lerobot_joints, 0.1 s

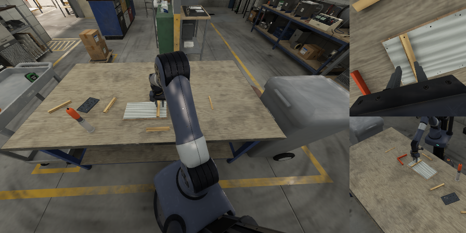R joints 3 49 73 0 57 -157, 585 -24 55, 1 0 -100, 43 90 0, 35. Torso joints 430. Base. Camera 9 123 688, 55 -25 -80, -42 -91 0
{"j1.pos": 2.5, "j2.pos": 49.2, "j3.pos": 73.4, "j4.pos": -0.3, "j5.pos": 56.9, "j6.pos": -157.0, "grip.pos": 32, "t1.pos": 430.0, "forward.pos": 0.0, "left.pos": 0.0, "turn_left.pos": 0.0}

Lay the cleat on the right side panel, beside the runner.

{"j1.pos": 6.2, "j2.pos": 47.7, "j3.pos": 74.5, "j4.pos": -0.3, "j5.pos": 57.4, "j6.pos": -149.5, "grip.pos": 37, "t1.pos": 430.0, "forward.pos": -0.1, "left.pos": -0.2, "turn_left.pos": 0.0}
